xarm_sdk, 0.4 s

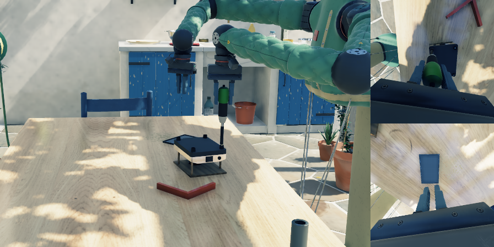R 677 -147 212, 1 0 -100, 84 -54 0, 13. L 592 281 253, 1 2 -100, 100 -10 1, 36. Camera 951 1983 593, -13 -96 -24, -99 13 2
right.set_servo_cartesian([677.2, -147.4, 212.0, 179.8, -0.4, 57.0])
right.set_gripper_position(101)
left.set_servo_cartesian([591.9, 280.8, 253.5, 179.7, -1.0, 84.4])
left.set_gripper_position(282)

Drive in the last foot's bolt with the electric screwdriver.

right.set_servo_cartesian([676.8, -147.5, 212.3, 179.8, -0.4, 57.0])
left.set_servo_cartesian([591.6, 280.8, 248.1, 179.7, -1.0, 84.5])
left.set_gripper_position(4)
